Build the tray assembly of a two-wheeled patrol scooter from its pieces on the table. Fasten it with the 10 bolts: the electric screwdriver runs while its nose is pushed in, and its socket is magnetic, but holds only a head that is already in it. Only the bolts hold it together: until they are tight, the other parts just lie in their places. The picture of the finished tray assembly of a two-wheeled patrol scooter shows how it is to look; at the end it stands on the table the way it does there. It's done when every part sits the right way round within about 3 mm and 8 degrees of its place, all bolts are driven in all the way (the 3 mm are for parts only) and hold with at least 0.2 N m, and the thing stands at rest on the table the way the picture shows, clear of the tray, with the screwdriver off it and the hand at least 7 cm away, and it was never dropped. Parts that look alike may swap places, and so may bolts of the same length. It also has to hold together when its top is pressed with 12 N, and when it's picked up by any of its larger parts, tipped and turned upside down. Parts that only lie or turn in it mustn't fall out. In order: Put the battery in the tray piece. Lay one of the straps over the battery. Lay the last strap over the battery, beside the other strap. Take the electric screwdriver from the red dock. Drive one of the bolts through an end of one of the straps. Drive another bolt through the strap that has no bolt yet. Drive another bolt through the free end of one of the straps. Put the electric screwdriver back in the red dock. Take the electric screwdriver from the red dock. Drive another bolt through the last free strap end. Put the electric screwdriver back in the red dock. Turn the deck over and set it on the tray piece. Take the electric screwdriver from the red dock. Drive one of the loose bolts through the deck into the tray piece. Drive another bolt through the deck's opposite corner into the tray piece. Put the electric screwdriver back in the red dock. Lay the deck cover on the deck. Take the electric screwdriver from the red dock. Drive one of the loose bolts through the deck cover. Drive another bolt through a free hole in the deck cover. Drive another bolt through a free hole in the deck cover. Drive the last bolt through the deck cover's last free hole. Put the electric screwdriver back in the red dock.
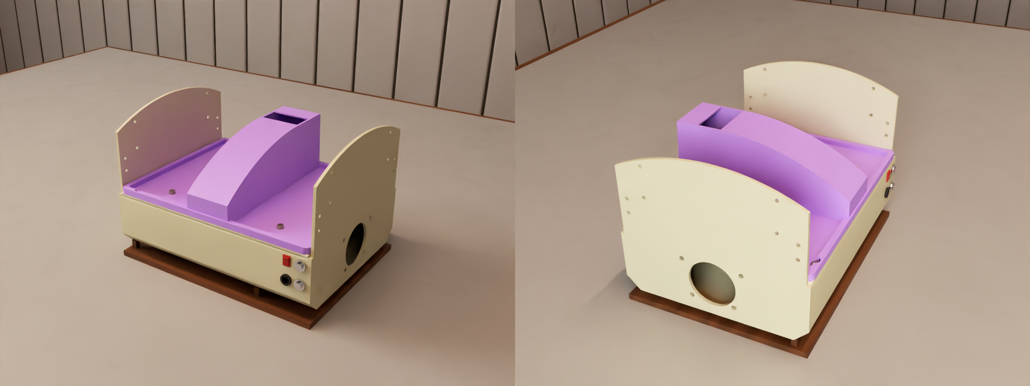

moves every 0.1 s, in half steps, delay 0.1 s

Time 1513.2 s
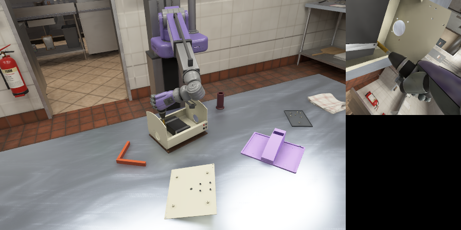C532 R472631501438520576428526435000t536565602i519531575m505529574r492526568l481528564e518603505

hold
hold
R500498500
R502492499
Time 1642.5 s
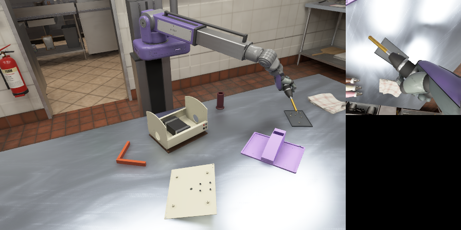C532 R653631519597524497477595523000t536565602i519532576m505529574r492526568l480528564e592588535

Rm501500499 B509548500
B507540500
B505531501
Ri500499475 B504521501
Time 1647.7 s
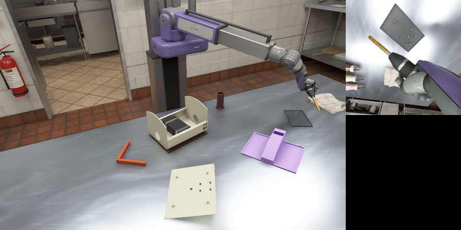C532 R679636523597523497478595523000t536565602i519532576m506529574r491526568l481529564e619592539

Ri500499476
hold
hold
Rr499502484
hold
Rm500499499l504501498
hold
hold
hold
hold
Ri499499475
hold
Rm499500498
Rl504502498
hold
Ri500499476r500503485
hold
hold
Rm501500498
hold
hold
Ri501498476
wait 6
Ri500499476
hold
Rl504501498
hold
Rm499500499
hold
hold
Rt497510494
hold
R496494501503500501500
R493488504509502501500i500499476m501500498
R489478506519506500500
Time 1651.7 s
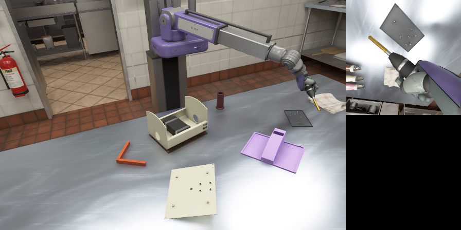C532 R679635523597524497478594525000t536565602i519532576m505529574r492526568l481529564e618591538

R484466510531508498500
R478460510544510498500
R473458509552512497500r499503485
R470460504558514495500
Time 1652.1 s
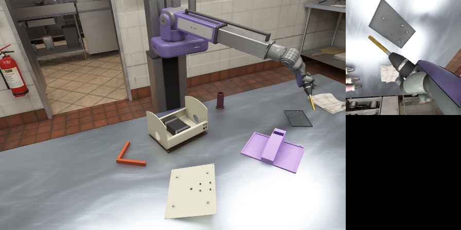C532 R676630524597523496482586548000t536565602i519532576m506529574r492526568l481529564e614588533

R468464498558514495500
R464472493558514497500t498510494
R463482491560514496500
R463494489558514495500
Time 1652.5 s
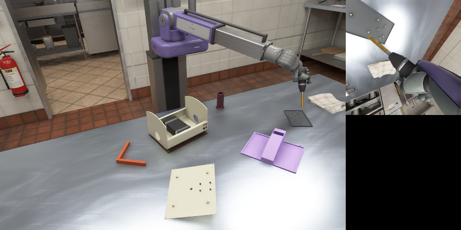C532 R670624524597522494491560579000t536565602i519532576m506529574r491526568l481529564e606590525

R465508489551512495500
R468514488541510497500t498510493
R478516491529506499500
R484512495518504498500
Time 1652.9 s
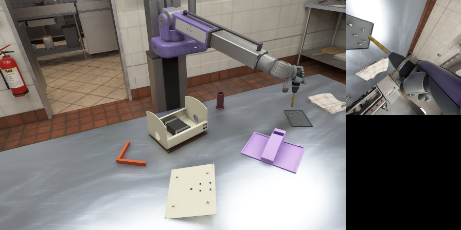C532 R664626522598521493500533594000t536565603i519532576m506529574r491526568l481529564e601597520

R492504501508502499500
hold
Rm499500498
hold
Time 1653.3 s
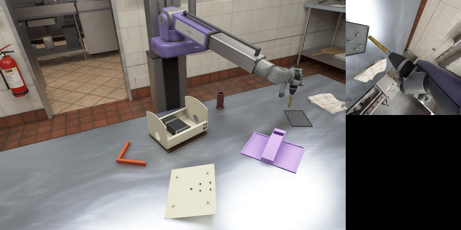C532 R662628521598520493502525597000t536565602i519532576m506529574r491526568l481529564e599600518

hold
hold
hold
Rm501500499
hold
hold
Rr500503484
hold
hold
hold
Rl504502497
hold
hold
hold
hold
hold
hold
Rm499500498
hold
hold
hold
Rl504501498
hold
Rm501500499
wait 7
Rr499503484
hold
hold
hold
Rm500499498
hold
hold
hold
hold
hold
hold
Rm499500499
hold
hold
hold
hold
Rm501500498
Rl504501497
hold
hold
hold
hold
Rm500501499
hold
hold
hold
R498502501
R498514501m500500498r500503485
R498524501
R496528501
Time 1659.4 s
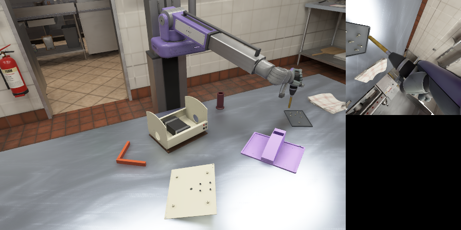C532 R662630521598520493502525597000t536565602i519532576m506529574r492526568l481529564e599603518

R496524501
R496514501m500499498
R496502501501500502500
hold
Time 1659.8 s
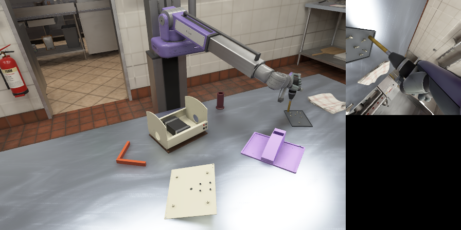C532 R662634521598520493502525597000t536565602i519532576m506529574r492526568l481529564e599607518

hold
Rl504502498
hold
Rm500500499
hold
Rl503501498
R498498501
hold
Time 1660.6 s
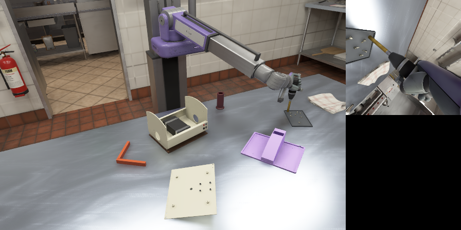C532 R662635521598520493502525597000t536565602i519532576m506529574r492526568l480529565e599607518

R499500503
R497502503
R496504501
R496504501l504501497
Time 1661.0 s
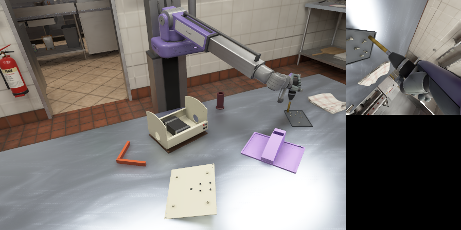C532 R662635521598520493502525597000t536565602i519532576m506529574r492526568l480529565e599607518

R498496501
hold
hold
hold
hold
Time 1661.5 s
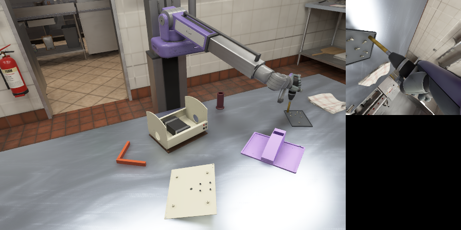C532 R662635521598520493502525597000t536565602i519532576m506529574r492526568l481529564e599607518

Rl503501498
Rl504501498
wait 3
R496496501500500500500
R495496504
R494498506
R492498509
R491498510
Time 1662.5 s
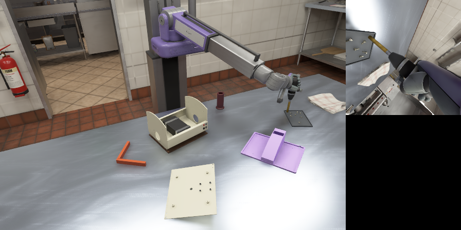C532 R662635522598520493502525597000t536565602i519532576m506529574r492526568l481529564e598607519

R491498510
R492498509r499502484
R494498506
R494498506
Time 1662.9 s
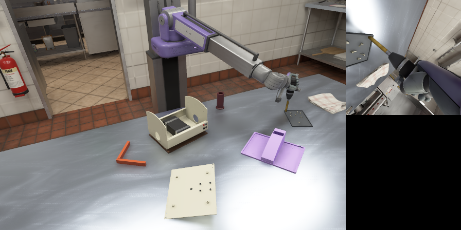C532 R661635523598520493502525597000t536565602i519532576m506529574r491526568l481529564e597607520

R494496506
R494498506
R494498506
R494496506r500503485
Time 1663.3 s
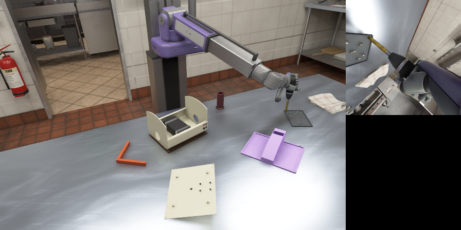C532 R660635524598520493501526596000t536565602i519532576m505529574r491526568l481529564e597607521

R492496507
hold
R492498507m500501498
R492498507i501498476
